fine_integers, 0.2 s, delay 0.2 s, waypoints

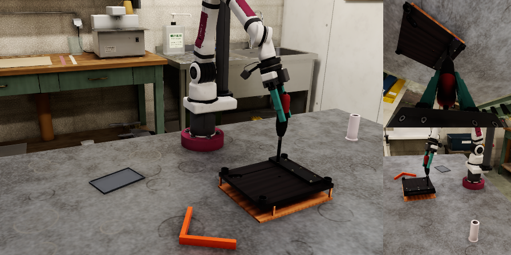R 374 97 216, 31 21 -93, -54 84 0, 34. Camera 1182 -538 537, -87 36 -34, 38 92 0
37431,9749,21572,-7840,26604,1569,3418

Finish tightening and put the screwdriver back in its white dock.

37447,9645,21970,-7780,26638,1489,0
